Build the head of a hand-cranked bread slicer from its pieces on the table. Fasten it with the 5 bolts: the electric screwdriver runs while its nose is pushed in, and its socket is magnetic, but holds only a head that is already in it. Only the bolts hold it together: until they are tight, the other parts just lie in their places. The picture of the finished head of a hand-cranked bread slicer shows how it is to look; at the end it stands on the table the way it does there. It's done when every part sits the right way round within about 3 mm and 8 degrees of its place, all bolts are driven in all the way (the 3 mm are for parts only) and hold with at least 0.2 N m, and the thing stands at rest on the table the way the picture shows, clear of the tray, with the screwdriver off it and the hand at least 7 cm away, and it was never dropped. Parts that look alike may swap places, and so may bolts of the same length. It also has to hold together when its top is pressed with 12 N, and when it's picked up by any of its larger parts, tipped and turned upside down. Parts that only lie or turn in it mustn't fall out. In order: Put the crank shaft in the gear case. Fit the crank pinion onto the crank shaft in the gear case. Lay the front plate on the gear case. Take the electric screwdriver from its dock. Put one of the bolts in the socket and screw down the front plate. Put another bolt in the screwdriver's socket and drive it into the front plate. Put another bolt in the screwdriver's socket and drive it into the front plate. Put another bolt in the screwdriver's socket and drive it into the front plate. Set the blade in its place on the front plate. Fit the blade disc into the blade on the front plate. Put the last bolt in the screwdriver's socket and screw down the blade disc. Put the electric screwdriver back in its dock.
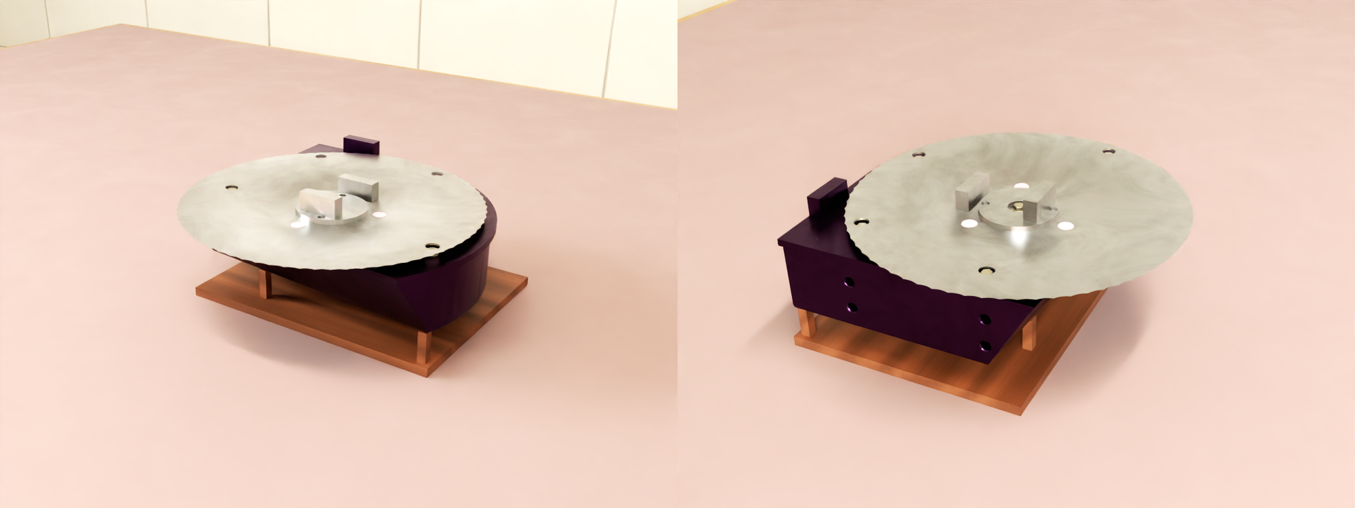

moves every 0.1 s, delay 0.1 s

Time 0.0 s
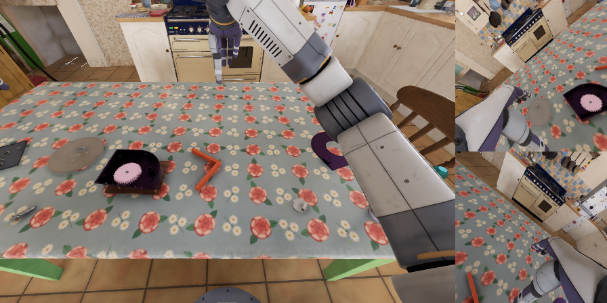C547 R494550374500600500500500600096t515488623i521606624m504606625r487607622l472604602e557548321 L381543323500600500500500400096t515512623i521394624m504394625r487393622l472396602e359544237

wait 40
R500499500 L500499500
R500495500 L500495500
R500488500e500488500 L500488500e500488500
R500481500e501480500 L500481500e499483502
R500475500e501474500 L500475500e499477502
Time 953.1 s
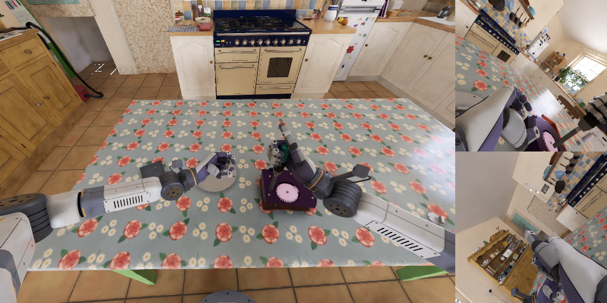C547 R522582327401486498500482598000t568594579i522540570m505535566r489533565l473536566e631593252 L508621344598517486485506401005t518467607i518439608m507457574r490460566l479461560e390594287

L513528506507506527500e517513506
L508528510507504529500
L501526517507501530500
R500500500500500499500 L495525520507498530500e520510507
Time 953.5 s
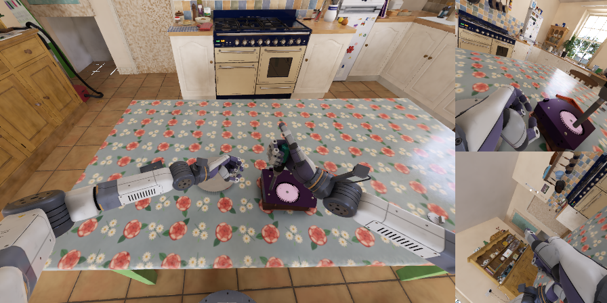C547 R522582327401486498500482598000t568594579i522540570m505535566r489533565l473536566e631592252 L514634346582554481473507404005t518467607i518439608m507457574r490460566l479461560e397598291

L490521523506496529500e520511506
L485517524506494528500e520511506
L480511525505492527500e520509506
L477507524504490526500e519508505
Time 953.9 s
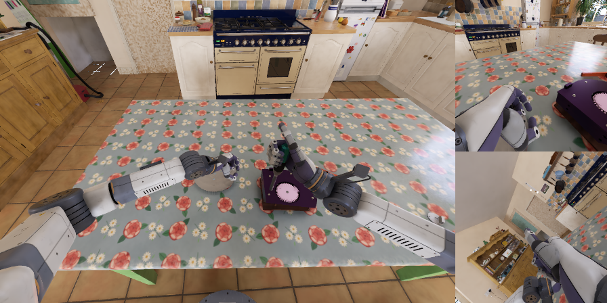C547 R522582327401487498500483598000t568594579i522540570m505535566r489533565l473536566e631592252 L509644356553584490475505403005t518467607i518439608m507457574r490460566l479461560e405601294

L476503522504489523500e519506505
L476501519503489521500e517506504
L476498515502489518500e516505504
L478497511501490516500e514504503
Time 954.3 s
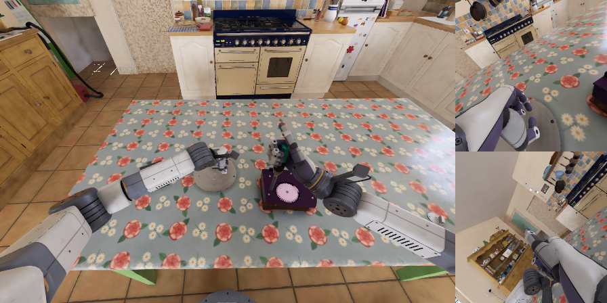C547 R522582327401487498500482598000t568594579i522540570m505535566r489533565l473536566e631592252 L497647366523597500488503401005t518467607i518439608m507457574r490460566l479461560e413604296

L482496508501491513500e512503503
L486496505500492510500
R500499500 L490496503500494507500e507502502
L493497502500497504500
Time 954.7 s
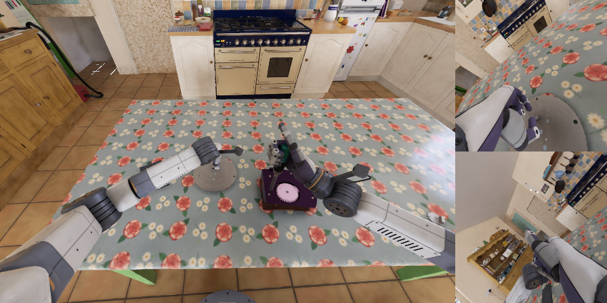C547 R522582327401487498500483598000t568594579i522540570m505535566r489533565l473536566e631592252 L488645370504600503502503400005t518467607i518439608m507457574r490460566l479461560e417605297

L497500500500499502500
hold
hold
hold
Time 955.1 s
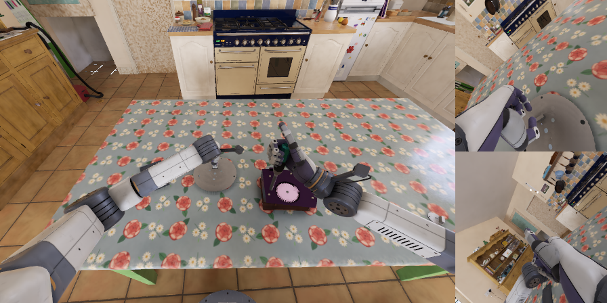C547 R522582327401487498500483598000t568594579i522540570m505535566r489533565l473536566e631592252 L486644370500600503504503400005t518467607i518439608m507457574r490460566l479461560e418606298

hold
L500500500
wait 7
R503498504500502499500 L500504500t500502500i500498500
R510496512500506500500 L499512500
R517491521500511500500 L499517500t500503500i500497500
R525486530500516500500 L500517500
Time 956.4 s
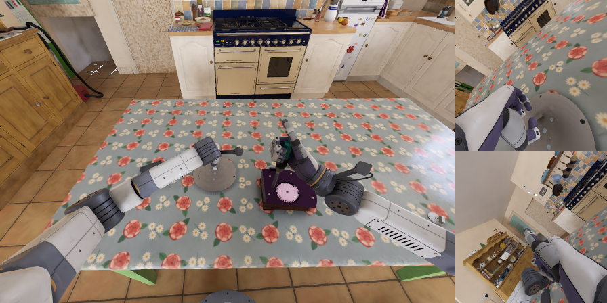C547 R525581331401487503506483598000t568594579i522540570m505535566r489533565l473536566e630594251 L486648371500600503504503400007t518469607i518437608m507457574r490460566l479461560e419606297

R530482535500520499500 L501513500
R533482537500522499500e448563487
R534483539500522500500 L500501500
R534483539499522500500 L500500500
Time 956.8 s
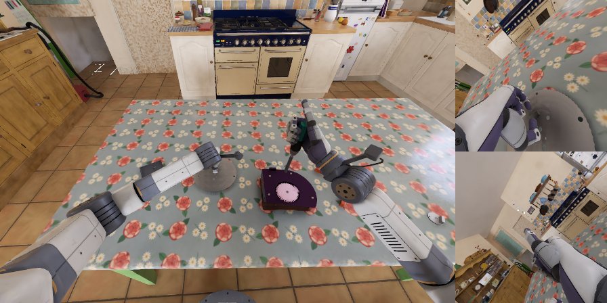C547 R537574347406487530532482593000t568594579i522540570m505535566r489533564l473536566e617613244 L486652371500600503504503400009t518470607i518435608m507457574r490460566l479461560e419608296

R532483537499522500500
R529484534500521500500r500502495
R524487529500517500500
R519490522500513500500
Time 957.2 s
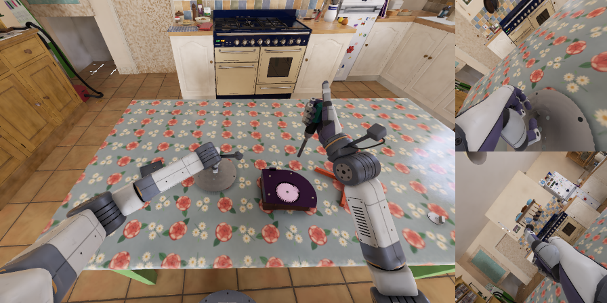C547 R551567363419487556558482580000t568594579i522540570m505535566r489533564l473536566e594628251 L486652371500600503504503400009t518470607i518435608m507457574r490460566l479461560e419608296

R512494515500508500500
R505496507500504500500
hold
R500499499499501500500
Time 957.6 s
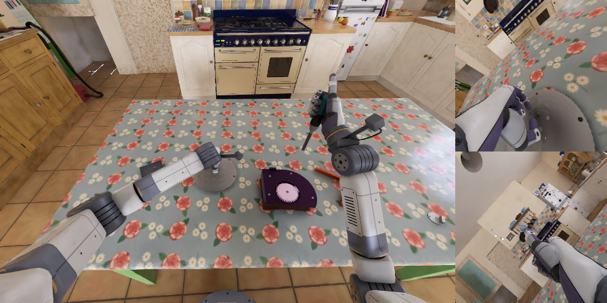C547 R555565368424487564565483574000t568594579i522540570m505535566r489533564l473536566e586630257 L486652371500600503504503400009t518470607i518435608m507457574r490460566l479461560e419608296

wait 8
R500499500
hold
hold
hold
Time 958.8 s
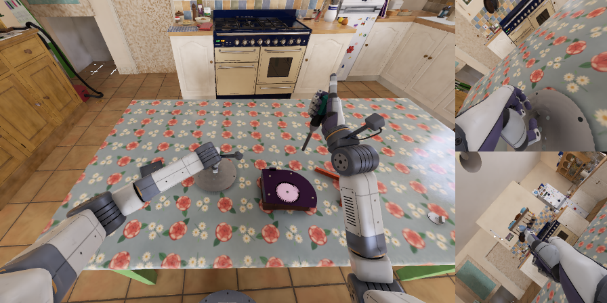C547 R556565368425487565566483573000t568594579i522540570m505535566r489533564l473536566e585631257 L486652371500600503504503400009t518470607i518435608m507457574r490460566l479461560e419608296

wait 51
L499501501
L496507503
L494511504
L496512503
L499510501
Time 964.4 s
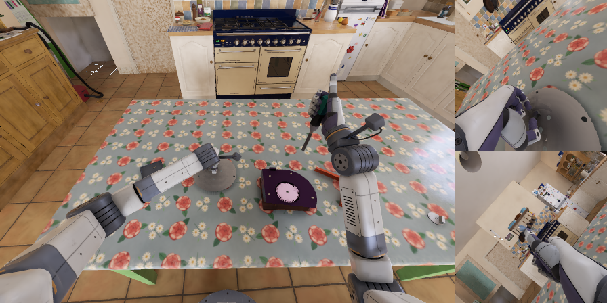C547 R556565368425487565566483573000t568594579i522540570m505535566r489533564l473536566e585631257 L485655372500600503504503400009t518470607i518435608m507457574r490460566l479461560e419609295

L500509500
L500508500
hold
hold
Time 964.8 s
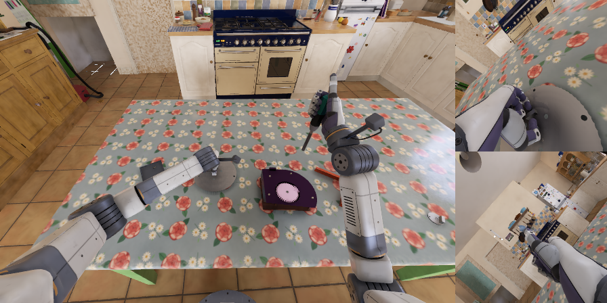C547 R556565368425487565566483573000t568594579i522540570m505535566r489533564l473536566e585631258 L485658372500600503504503400009t518470607i518436608m507457574r490460566l479461560e420610294

Li499500500
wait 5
L499502500
L499503500
hold
L499503499500500500500i499499501
hold
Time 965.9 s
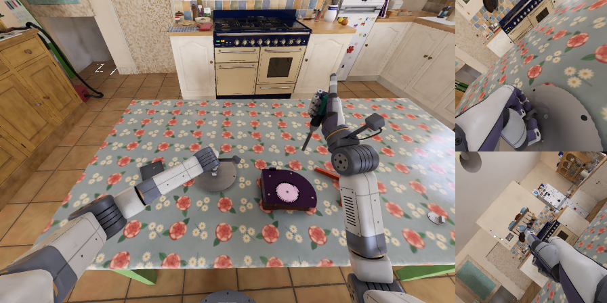C547 R556565368425487564566483573000t568594579i522540570m505535566r489533564l473536566e585631258 L485659372500600504504504400009t518470607i518436607m507457574r490460566l479461560e420610294

hold
Li499499502
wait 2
L499503500
Lt500498499i500501500
Lt501493497i501506498m500500498r500499498l500500498
Lt501488495i502511495m500500497r500500497l500500497
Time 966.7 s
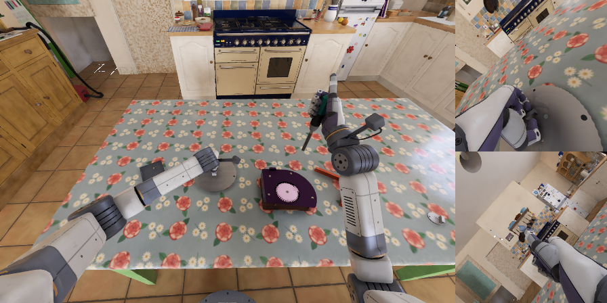C547 R555565368425487565566483573000t568594579i522540570m505535566r489533564l473536566e585631258 L485658372500600504504504400009t518470606i518436607m507457574r490460566l479461560e419610294

Lt502485493i503513493m500500497l501500497
Lt501490496i502509496m500500497r500500497l501499497
Lt500494498i500505499m500500497r500500497
Lt500491496i500508497m500500497l500500498
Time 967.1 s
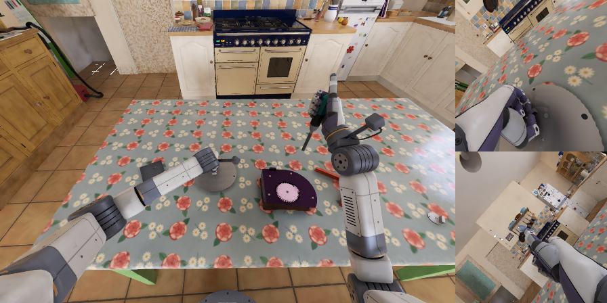C547 R556565368425487565566483573000t568594579i522540570m505535566r489533564l473536566e585631258 L485659372500600504504504400000t519462604i520442605m507457571r490460563l479461556e420610294

Lt501488493i502512493m500500497r500500497l500500498
Lt502484491i503515491m500500497l500500498
Lt502484490i503515490m500500497r500499497l500499498
Lt502481488i504518489m500500497l500499498
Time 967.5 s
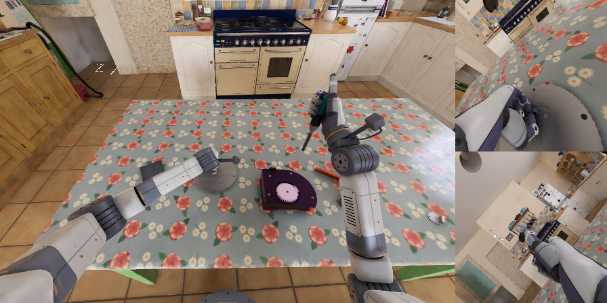C547 R556565368425487564566483573000t568594579i522540570m505535566r489533564l473536566e585631258 L485659372500600504504504400000t518462604i519442606m507457567r490460559l479460554e420610294

Lt502481488
Lm500499498r499499499
Li504518488r499499499l500499499
Lm500499499
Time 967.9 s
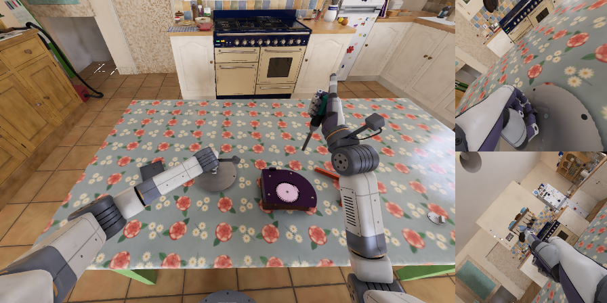C547 R556565368425487564566483573000t568594579i522540570m505535566r489533564l473536566e585631258 L485659372500600504504504400000t518462605i519443606m507456563r490459557l479459552e419610294

Lr500499499
hold
Lr500499499
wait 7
L500500500
L500497500
L501492500
L501487501
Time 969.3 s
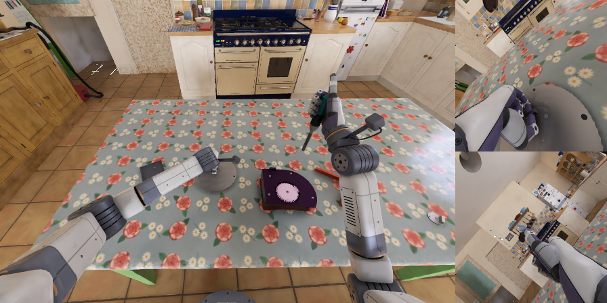C547 R556565368425487565566483573000t568594579i522540570m505535566r489533564l473536566e585631257 L485658372500600503504503400000t518462605i519443607m507455563r490457556l478458551e419610294

L501481500i504518487
L501474499
L502469499e497489508
L502466501
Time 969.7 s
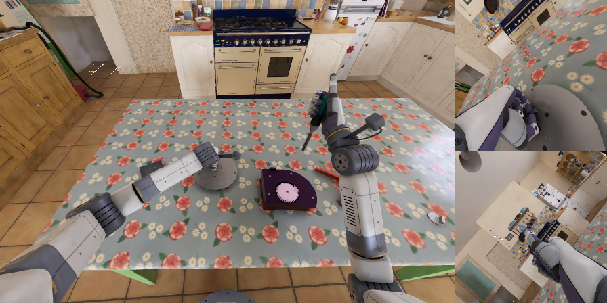C547 R556565368425487564566483573000t568594579i522540570m505535566r489533564l473536566e585631257 L485651372500600504504504400000t519462606i519443607m507455563r490457556l478458551e419608295

L501464501
L500460500
L500462499
L500471499e499488508
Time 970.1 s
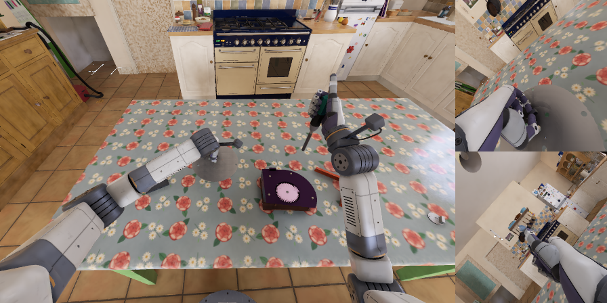C547 R556565368425487565566483573000t568594579i522540570m505535566r489533564l473536566e585631257 L485637372500600504504504400000t519462606i519443607m507455563r490457556l478458551e418603299

L501483498
L500492499
hold
hold
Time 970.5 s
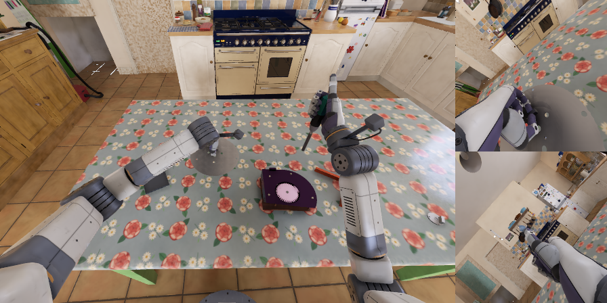C547 R556566368425487565566483573000t568594579i522540570m505535566r489533564l473536566e585631257 L486629372500600504504504400000t519462606i519443607m507455563r490457556l478458551e418600301

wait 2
B500499500
B500493500
B500482500
B500469500
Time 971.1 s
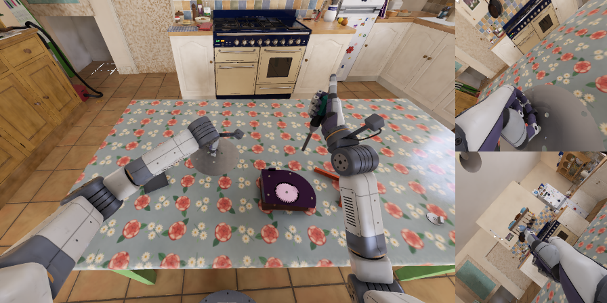C547 R556565368425487565566483573000t568594579i522540570m505535566r489533564l473536566e585631257 L486629372500600504504504400000t519462606i519443607m507455563r490457556l478458551e418600301

B500458500
B501448500
B501442501
B501437501
